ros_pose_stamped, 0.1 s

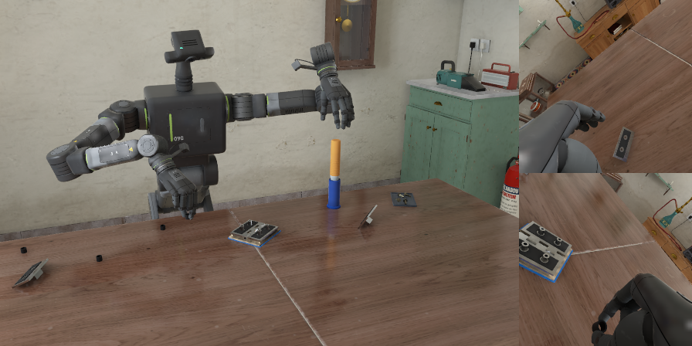R 556 -91 94, 4 3 -100, 85 53 5, 4, tips 15 33 124, 16 59 126, 7 45 63, -10 43 56, -22 41 51. L 485 395 312, 0 -1 -100, -100 -3 0, 96, tips 15 12 123, 21 -106 124, 4 -106 125, -13 -107 122, -28 -104 102. Base. Camera 1865 -276 671, -90 28 -33, 30 95 -2
right_pose: {position: {x: 0.5565, y: -0.0910, z: 0.0935}, orientation: {x: 0.485, y: 0.874, z: 0.024, w: 0.012}}
right_gripper: {position: 0.0036}
right_thumb: {thumb_x: 0.0153, thumb_y: 0.0332, thumb_z: 0.1241}
right_index: {index_x: 0.0158, index_y: 0.0588, index_z: 0.1256}
right_middle: {middle_x: 0.0067, middle_y: 0.0449, middle_z: 0.0628}
right_ring: {ring_x: -0.0099, ring_y: 0.0429, ring_z: 0.0560}
right_little: {little_x: -0.0218, little_y: 0.0415, little_z: 0.0511}
left_pose: {position: {x: 0.4849, y: 0.3947, z: 0.3119}, orientation: {x: 0.718, y: -0.696, z: 0.002, w: 0.002}}
left_gripper: {position: 0.0960}
left_thumb: {thumb_x: 0.0151, thumb_y: 0.0120, thumb_z: 0.1231}
left_index: {index_x: 0.0211, index_y: -0.1057, index_z: 0.1242}
left_middle: {middle_x: 0.0040, middle_y: -0.1062, middle_z: 0.1253}
left_ring: {ring_x: -0.0125, ring_y: -0.1069, ring_z: 0.1215}
left_little: {little_x: -0.0281, little_y: -0.1044, little_z: 0.1022}
base: {forward: 0.0000, left: 0.0000, turn_left: 0.000}

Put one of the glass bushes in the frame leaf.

right_pose: {position: {x: 0.5602, y: -0.0378, z: 0.1025}, orientation: {x: 0.484, y: 0.874, z: 0.038, w: 0.021}}
right_gripper: {position: 0.0000}
right_thumb: {thumb_x: 0.0162, thumb_y: 0.0452, thumb_z: 0.1207}
right_index: {index_x: 0.0170, index_y: 0.0465, index_z: 0.1215}
right_middle: {middle_x: 0.0067, middle_y: 0.0449, middle_z: 0.0627}
right_ring: {ring_x: -0.0100, ring_y: 0.0431, ring_z: 0.0558}
right_little: {little_x: -0.0214, little_y: 0.0415, little_z: 0.0511}
left_pose: {position: {x: 0.4848, y: 0.3949, z: 0.3121}, orientation: {x: 0.718, y: -0.696, z: 0.002, w: 0.002}}
base: {forward: 0.0001, left: 0.0000, turn_left: 0.000}
